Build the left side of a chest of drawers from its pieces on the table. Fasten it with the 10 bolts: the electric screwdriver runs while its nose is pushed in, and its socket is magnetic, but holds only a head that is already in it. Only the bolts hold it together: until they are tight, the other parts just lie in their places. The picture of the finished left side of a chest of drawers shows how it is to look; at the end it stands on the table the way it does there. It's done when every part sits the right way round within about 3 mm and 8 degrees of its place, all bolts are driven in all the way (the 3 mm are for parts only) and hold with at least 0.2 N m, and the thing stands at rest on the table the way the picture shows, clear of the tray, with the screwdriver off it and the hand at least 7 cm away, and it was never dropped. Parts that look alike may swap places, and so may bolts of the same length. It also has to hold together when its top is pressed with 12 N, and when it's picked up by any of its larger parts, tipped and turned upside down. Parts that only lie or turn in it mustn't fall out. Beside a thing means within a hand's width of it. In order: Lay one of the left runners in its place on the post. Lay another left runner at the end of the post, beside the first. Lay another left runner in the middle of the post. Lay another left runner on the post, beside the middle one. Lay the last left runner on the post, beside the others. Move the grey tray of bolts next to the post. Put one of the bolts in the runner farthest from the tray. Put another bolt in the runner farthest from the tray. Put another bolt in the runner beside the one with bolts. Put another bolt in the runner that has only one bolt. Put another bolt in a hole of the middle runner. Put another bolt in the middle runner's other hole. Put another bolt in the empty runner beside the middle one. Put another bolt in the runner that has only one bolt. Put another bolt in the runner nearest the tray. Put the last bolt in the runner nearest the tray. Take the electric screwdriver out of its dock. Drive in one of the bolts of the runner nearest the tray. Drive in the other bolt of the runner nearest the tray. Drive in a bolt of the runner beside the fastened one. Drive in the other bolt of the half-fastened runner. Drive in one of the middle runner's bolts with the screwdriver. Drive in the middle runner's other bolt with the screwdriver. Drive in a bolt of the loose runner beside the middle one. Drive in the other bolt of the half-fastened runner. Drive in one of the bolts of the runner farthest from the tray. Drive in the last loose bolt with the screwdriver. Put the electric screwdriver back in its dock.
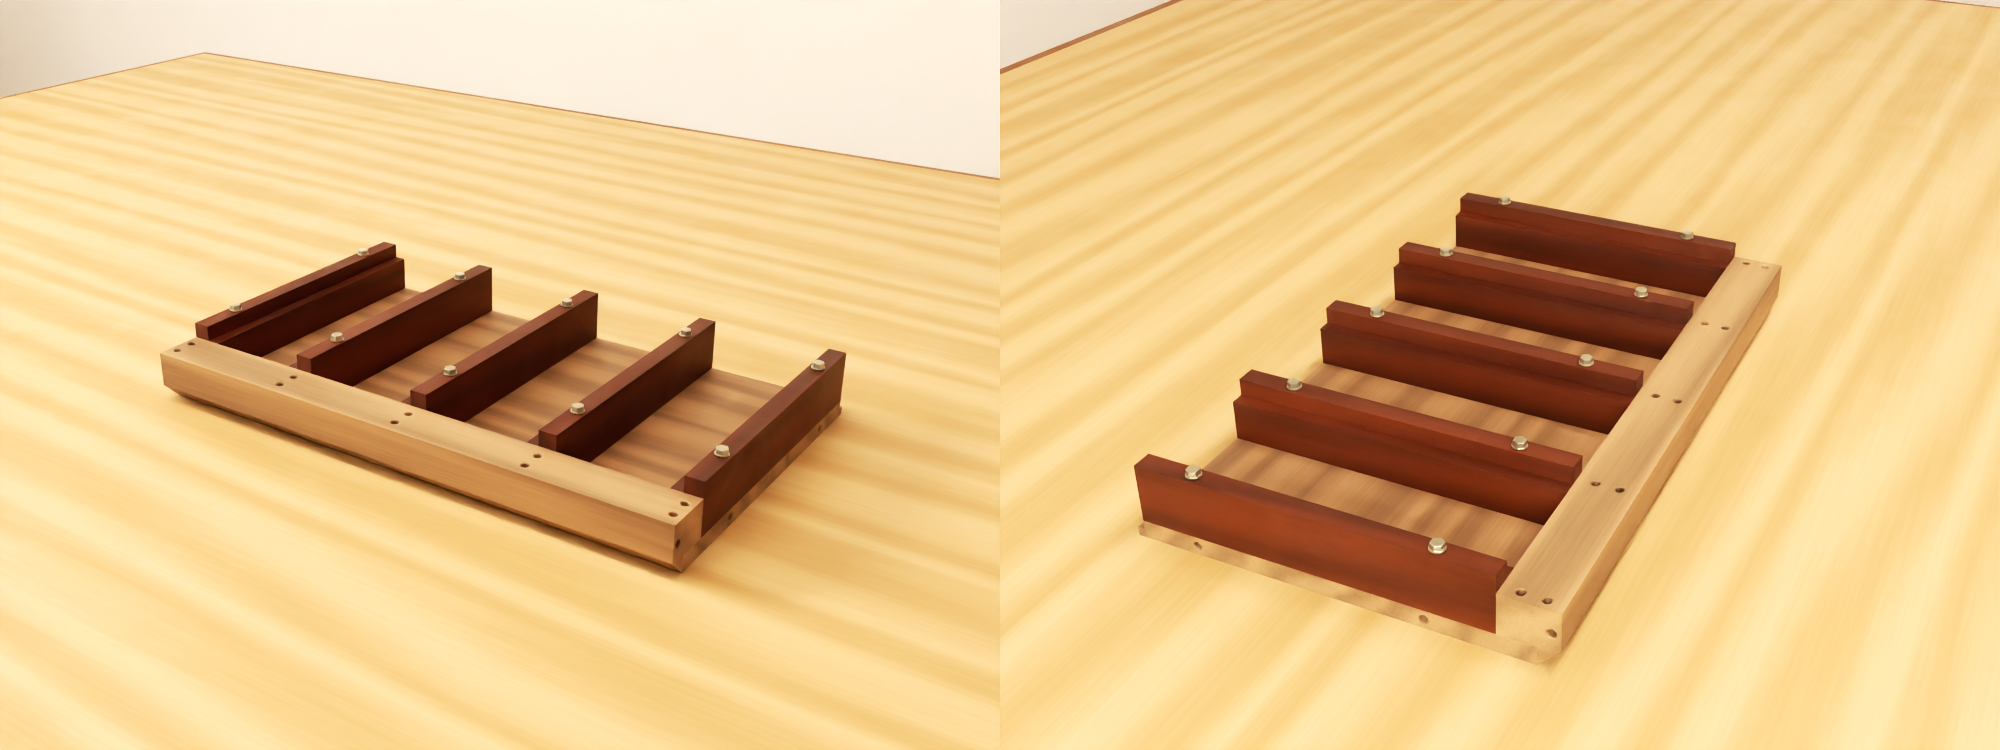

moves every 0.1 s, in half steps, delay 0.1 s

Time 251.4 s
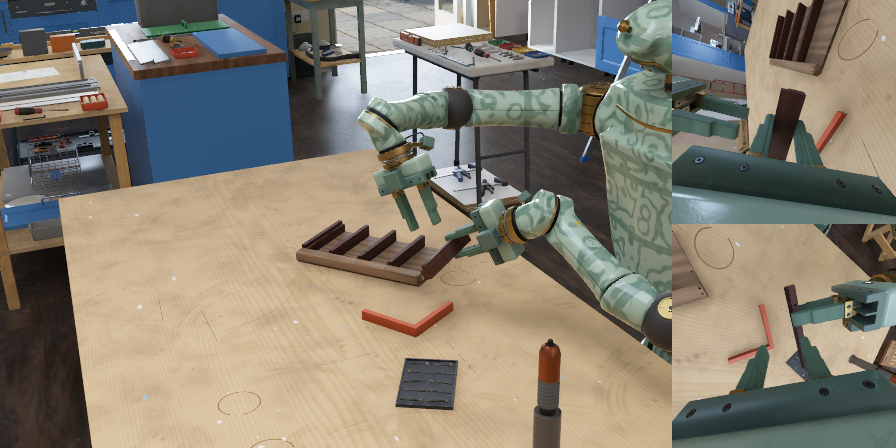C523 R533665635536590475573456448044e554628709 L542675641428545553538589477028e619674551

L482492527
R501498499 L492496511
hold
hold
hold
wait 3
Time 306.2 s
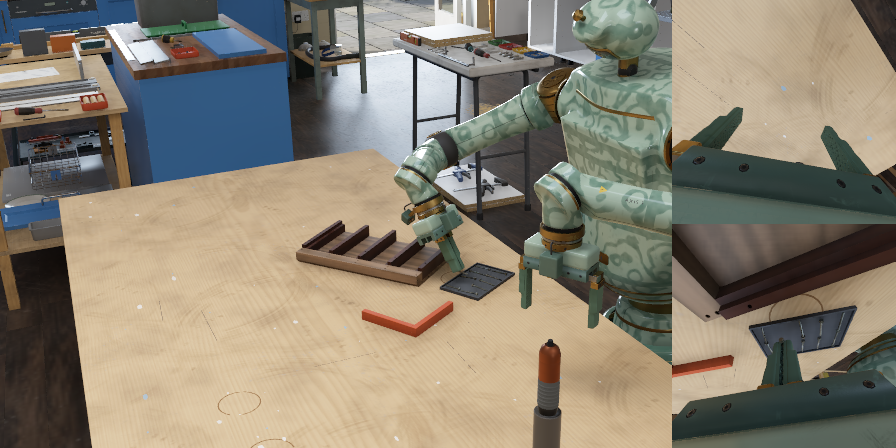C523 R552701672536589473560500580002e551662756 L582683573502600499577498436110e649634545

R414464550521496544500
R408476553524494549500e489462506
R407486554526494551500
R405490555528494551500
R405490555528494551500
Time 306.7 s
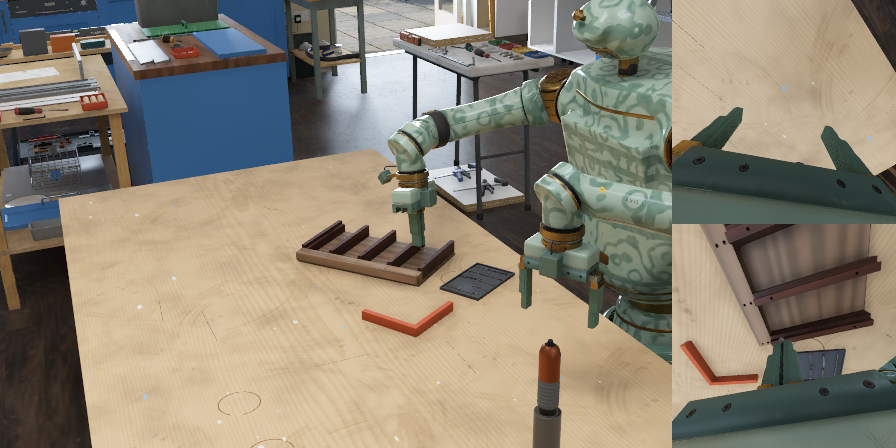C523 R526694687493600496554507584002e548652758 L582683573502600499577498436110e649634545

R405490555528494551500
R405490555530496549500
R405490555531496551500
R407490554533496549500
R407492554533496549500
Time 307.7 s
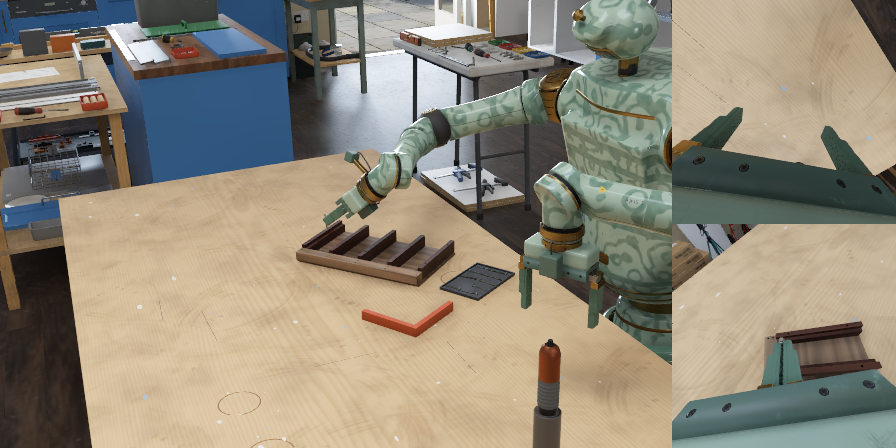C523 R479692715428558537545499589002e549653760 L582683573502600499577498436110e649634545

R469528520503498506500
R487532507
R497530500
R503520500
hold
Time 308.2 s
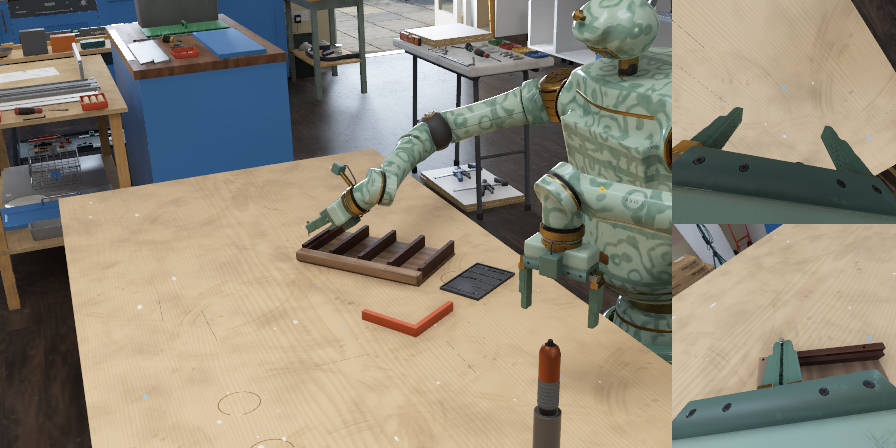C523 R473699718425554538544499590002e549656759 L582683573502600499577498436110e649634545

R501500501
hold
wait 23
R501500501
R501502501
hold
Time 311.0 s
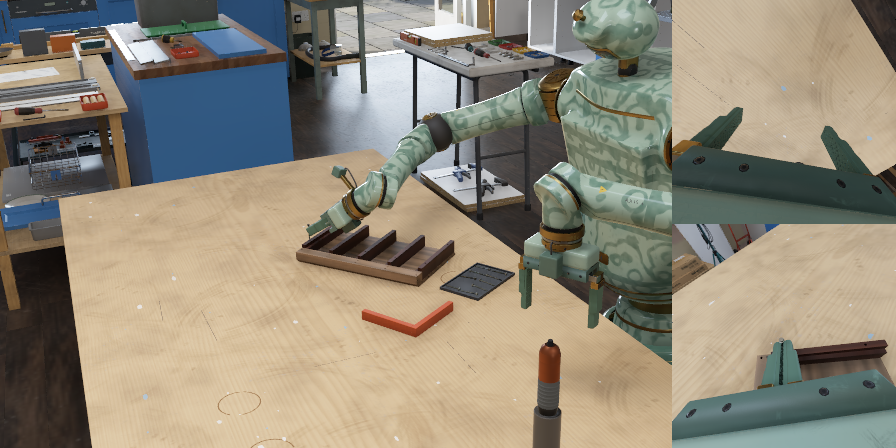C523 R473700719425554538544499590002e549656759 L582683573502600499577498436110e649634545

R503502500
R503502500
R501504501
hold
R501504501
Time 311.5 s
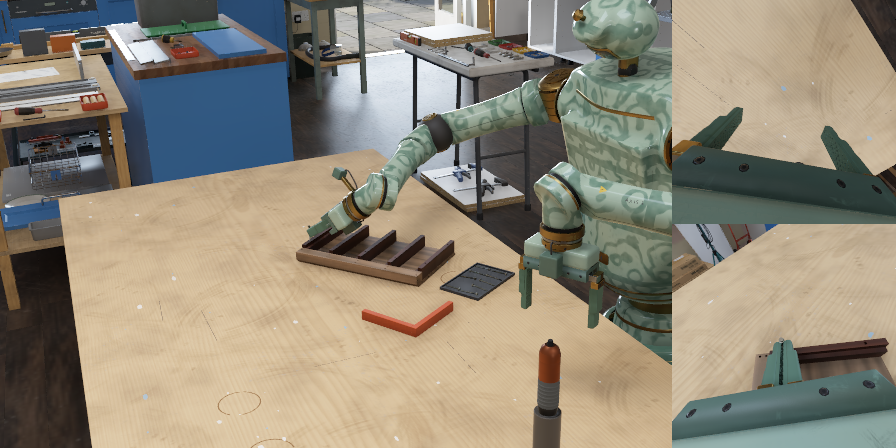C523 R473701719425554538544499590002e550656759 L582683573502600499577498436110e649634545

hold
R501504501
R501504501
R501506501
R500506500
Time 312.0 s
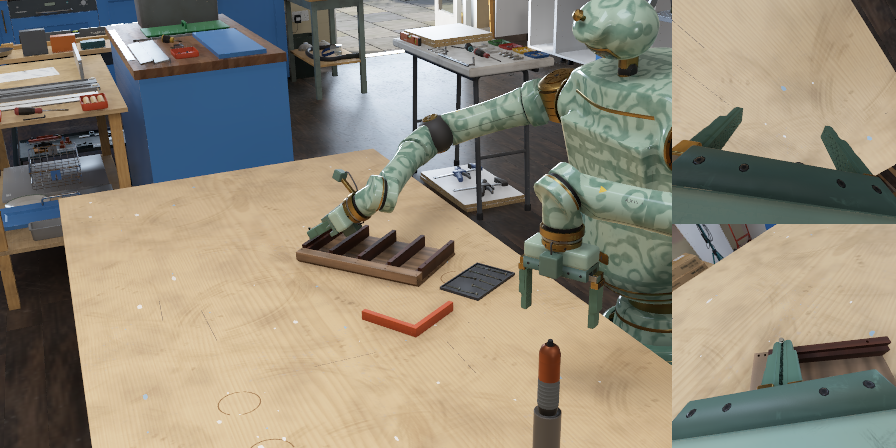C523 R473702719425554538544499590002e550657759 L582683573502600499577498436110e649634545

R501506499
R503504500
R501502501
hold
hold
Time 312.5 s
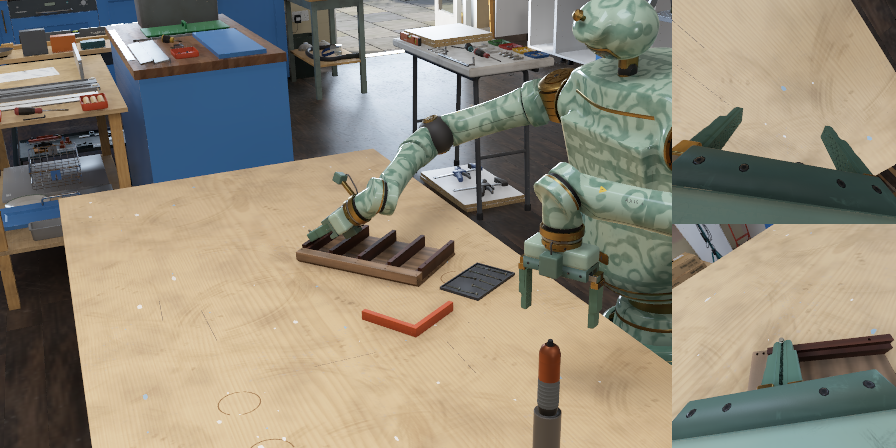C523 R473703719425554538544499590002e550657759 L582683573502600499577498436110e649634545

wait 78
R500500500500500500514
R500500500500500500508
hold
R503498500
R503492500
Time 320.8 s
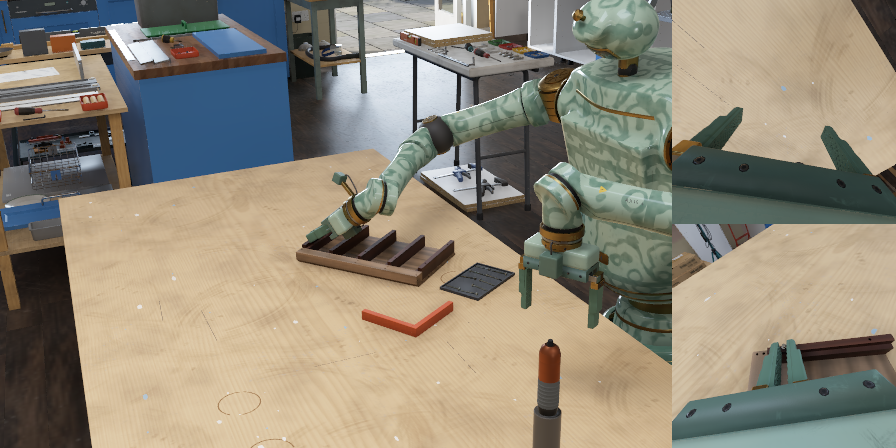C523 R473703719425554538544499590010e550657759 L582683573502600499577498436110e649634545

R501480501
R513470496499500499500
R535466487496500496500
R559470477491500489500
R583484467483502475500
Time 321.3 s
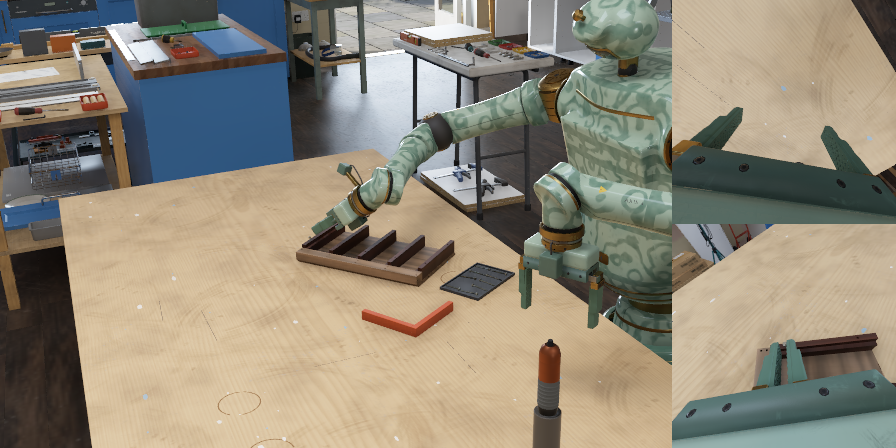C523 R480697716427559535544500590010e550656761 L582683573502600499577498436110e649634545

R597496461476502462500e500490511
R603502459472502455500
R605506460470504451500
R606508459472504449500
R606508459472504449500
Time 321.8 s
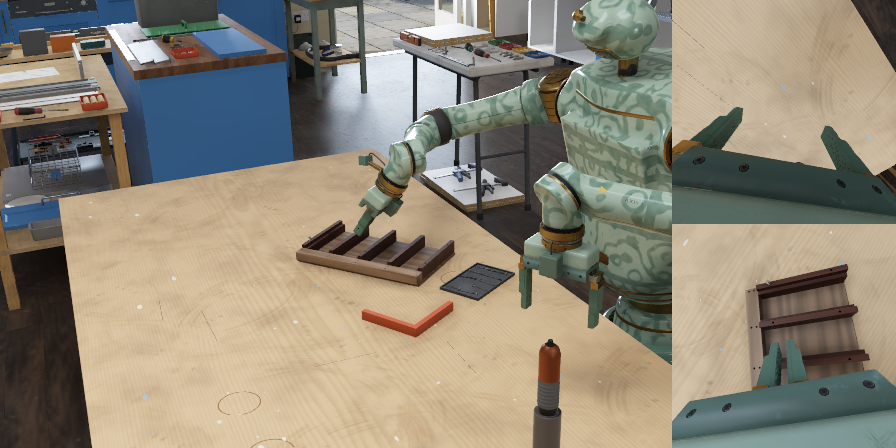C523 R507697705457588518547505588010e551653765 L582683573502600499577498436110e649634545

R607506457470504448500
R607504457470504448500
R607502457472504446500
R607502457473504445500
R607504457473506445500
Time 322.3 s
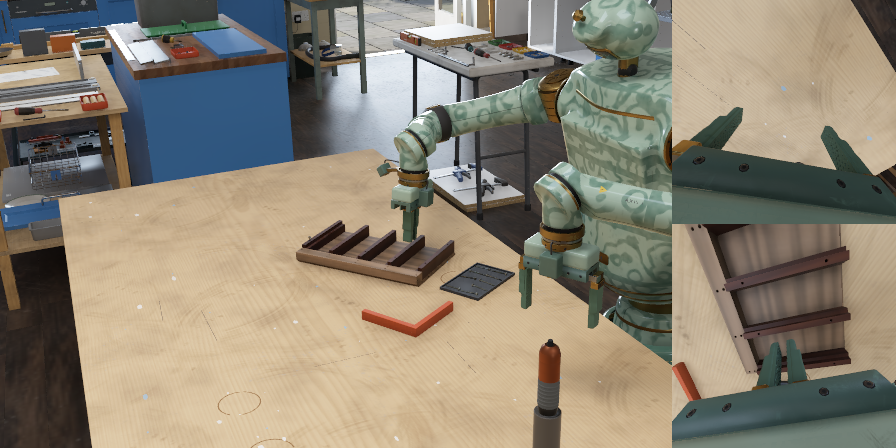C523 R535698694502600493552505585010e551653767 L582683573502600499577498436110e649634545

R607508457474504446500
R606510456476504451500
R600518459480504458500
R585532466487502470500
R561538476491500483500
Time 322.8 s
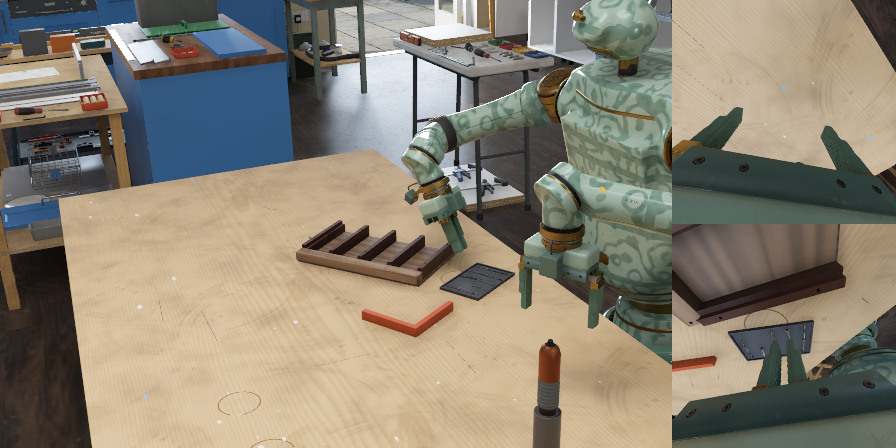C523 R561702683539589475556499583010e555662767 L582683573502600499577498436110e649634545

R532536487
R513526496
R503512500
hold
hold
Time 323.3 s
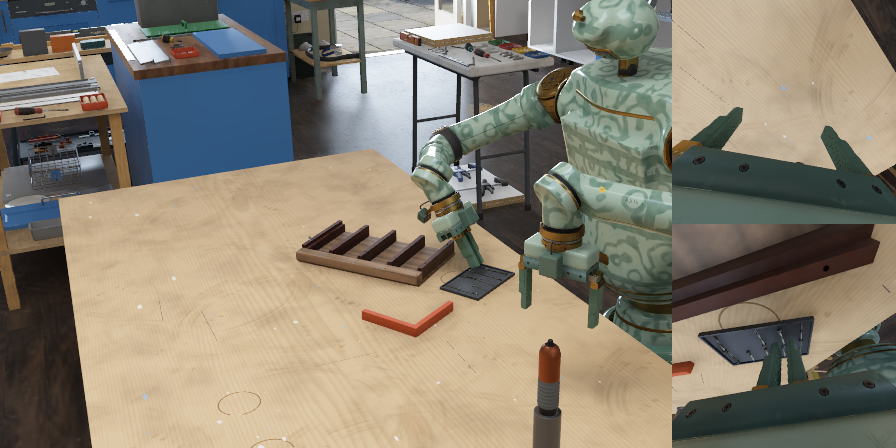C523 R565708682542587473555499583010e557666767 L582683573502600499577498436110e649634545

hold
hold
hold
hold
hold
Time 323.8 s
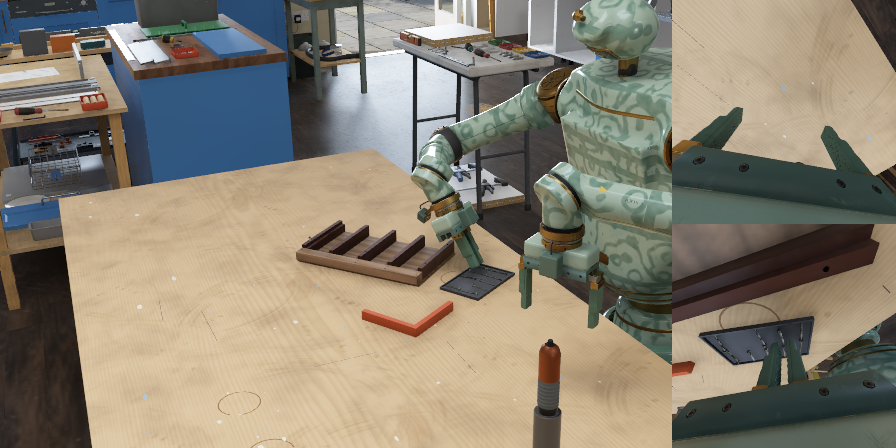C523 R565708682541587473556499583010e557666767 L582683573502600499577498436110e649634545

hold
R501500501
hold
hold
hold
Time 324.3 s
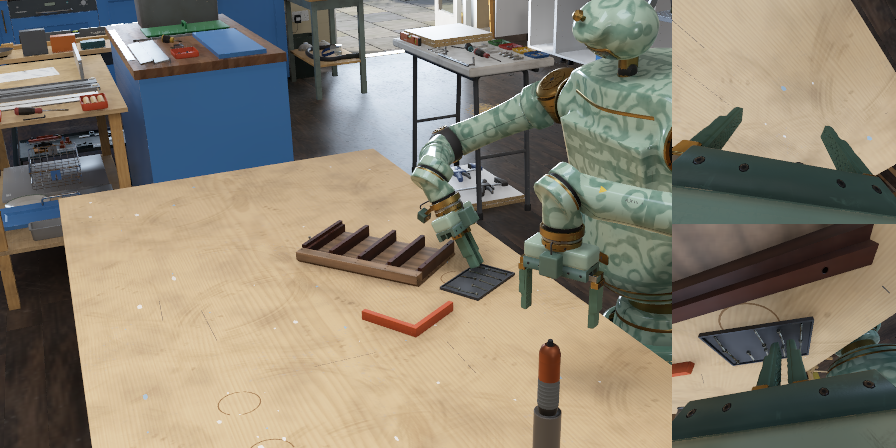C523 R565708682541587473556499583010e557666767 L582683573502600499577498436110e649634545

hold
hold
hold
hold
hold
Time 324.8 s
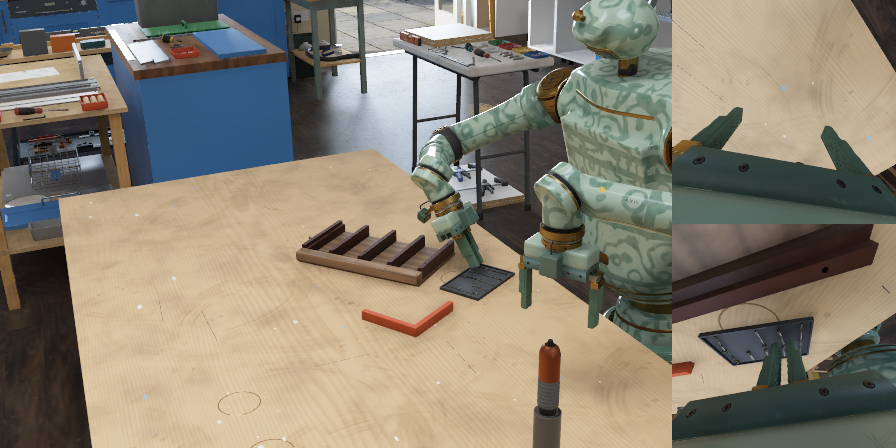C523 R565708682541587473556499583010e557666767 L582683573502600499577498436110e649634545

hold
R500502500
R499512499501502499500
R499518499
R500518497500502500500
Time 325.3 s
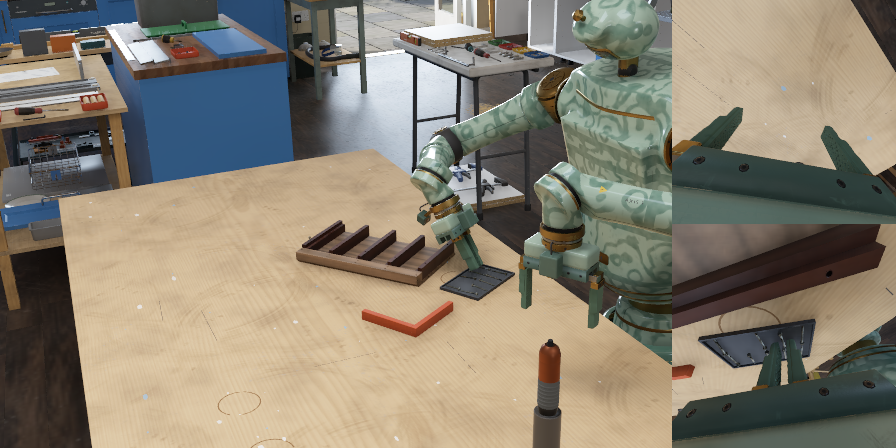C523 R564710681542587474556498583010e557668766 L582683573502600499577498436110e649634545

R501512499
hold
hold
R501502501500500500491
hold
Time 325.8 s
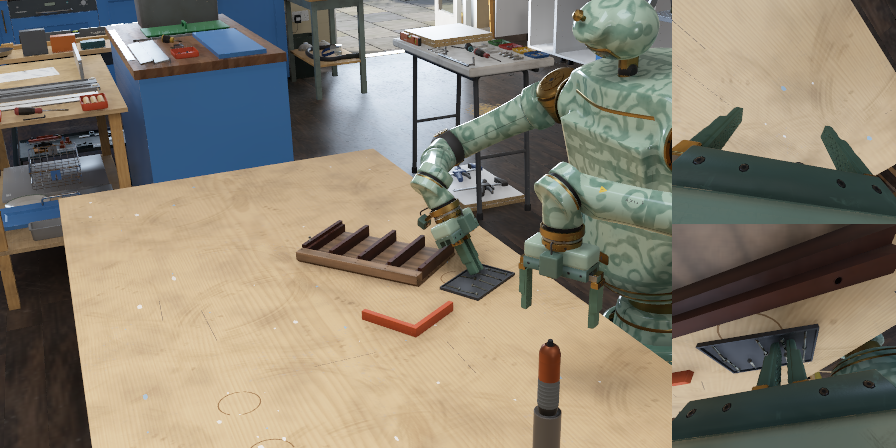C523 R564711681542587473557498582010e558668766 L582683573502600499577498436110e649634545

hold
hold
hold
hold
R500502500
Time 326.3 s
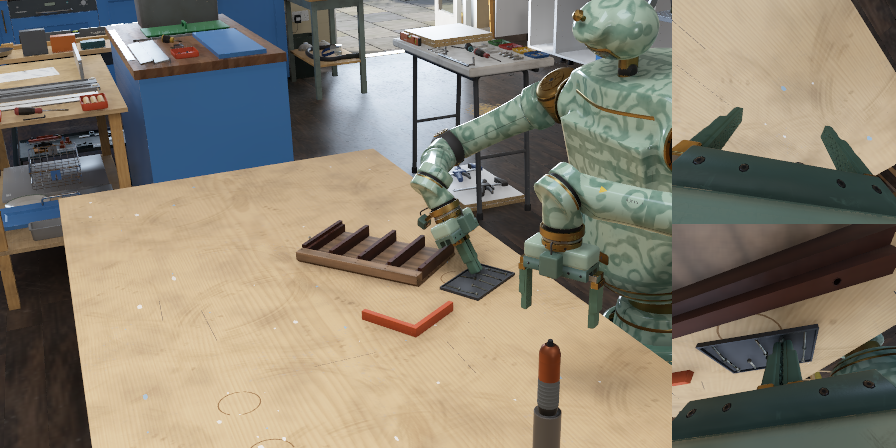C523 R564711681542587473557498582002e558668766 L582683573502600499577498436110e649634545

hold
hold
hold
hold
hold
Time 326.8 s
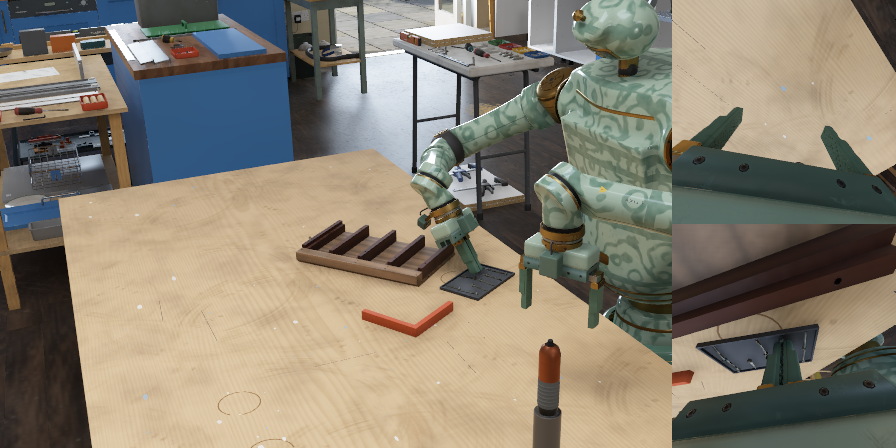C523 R564711681542587473557498582002e558668766 L582683573502600499577498436110e649634545

hold
hold
hold
hold
hold
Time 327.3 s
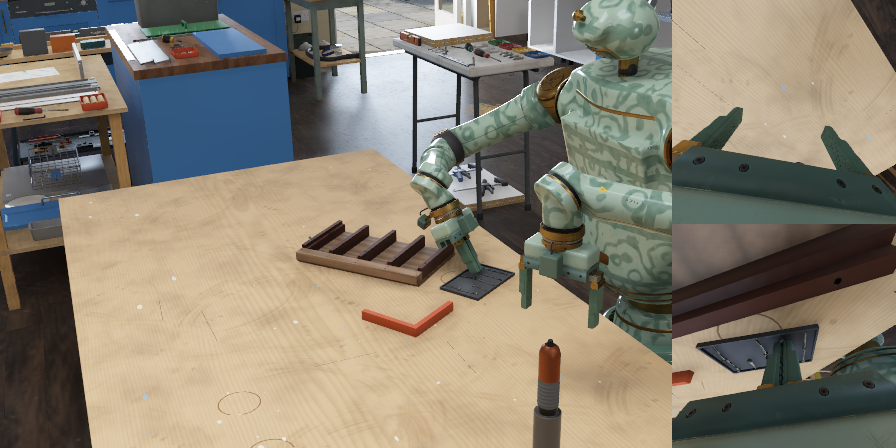C523 R564711681542587473557498582002e558668766 L582683573502600499577498436110e649634545

hold
hold
hold
hold
hold
